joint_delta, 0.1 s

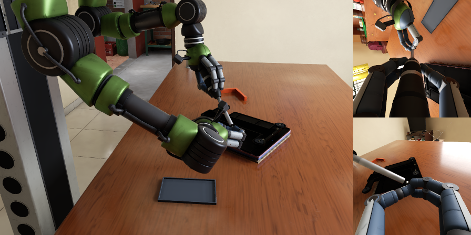R joints 0 10 50 79 -90 -11, 525 -1 132, 53 78 -35, 79 -60 -15, 0, tips 0 -4 128, 12 5 130, -12 4 130. L joints -11 -11 114 5 -95 -38, 462 73 226, 49 -56 -66, -43 51 -75, 19, tips 0 21 145, 12 -16 146, -12 -14 145. Torso joints 783. Base. Camera 512 -728 511, -18 89 -42, 98 19 -2

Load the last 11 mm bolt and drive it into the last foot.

R500500501500500500500t500503498i500498499m500498498 L495504491499505505485t500469484i500528486m500520491 B500500500
